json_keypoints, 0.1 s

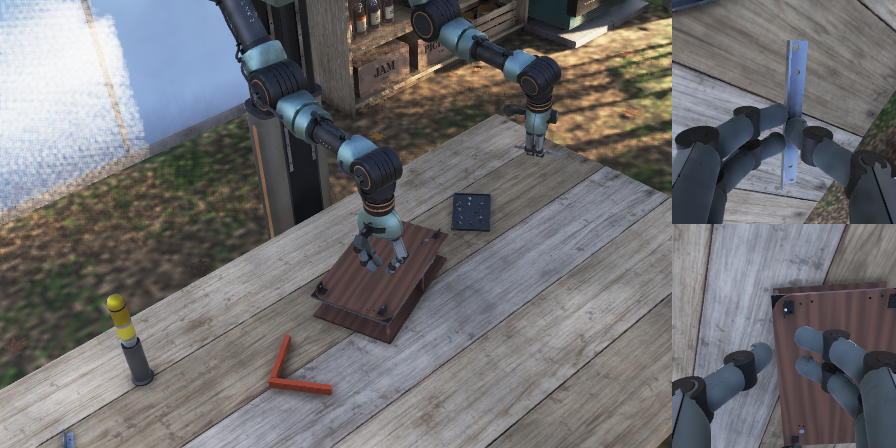R 596 -264 971, 0 0 -100, -94 -35 0, 16, tips 0 -17 146, 12 16 146, -12 16 146. L 511 318 932, -10 23 -97, -40 88 25, 0, tips 0 9 145, 12 -6 145, -12 -5 145. Base. Camera 1482 -993 2012, -64 45 -63, 63 78 -8
{"right": {"points": [596.8, -264.5, 1090.5, 613.1, -258.0, 970.5, 579.6, -270.6, 970.6], "thumb": [0.0, -16.9, 145.8], "index": [11.5, 15.9, 146.4], "middle": [-11.5, 16.0, 146.4]}, "left": {"points": [523.8, 290.1, 1048.1, 507.2, 326.7, 934.6, 515.2, 309.1, 929.5], "thumb": [0.0, 9.3, 145.3], "index": [11.5, -5.7, 145.2], "middle": [-11.5, -5.4, 145.4]}, "base": [0.0, 0.0, 0.000]}

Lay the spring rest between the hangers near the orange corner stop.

{"right": {"points": [596.8, -264.3, 1090.6, 613.4, -257.8, 970.5, 579.5, -270.5, 970.6], "thumb": [0.0, -17.0, 146.0], "index": [11.5, 15.8, 146.1], "middle": [-11.5, 15.9, 146.1]}, "left": {"points": [525.3, 288.0, 1049.0, 510.6, 325.3, 935.5, 517.7, 307.3, 930.4], "thumb": [0.0, 3.3, 142.9], "index": [11.5, -0.9, 143.2], "middle": [-11.5, -0.6, 143.4]}, "base": [0.0, -0.1, 0.000]}
